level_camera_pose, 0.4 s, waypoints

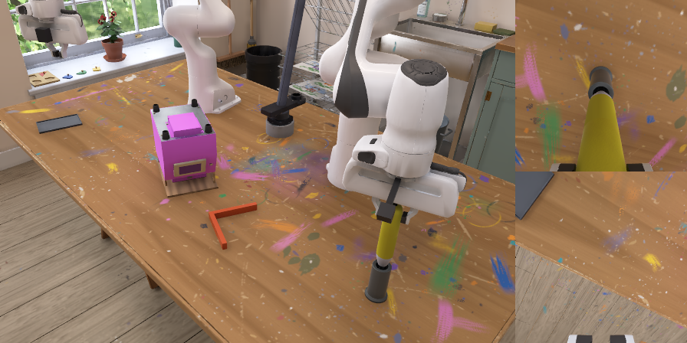R -584 407 1285, 0 100 -1, 96 -1 -29, 12. L 257 514 660, 0 100 1, -88 0 47, 33. Camera 735, 0 54 84, 100 0 0
R354602571500600499596499471012 L564629415500600501412500547033

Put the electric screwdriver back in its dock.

L564630415500600501412500547000
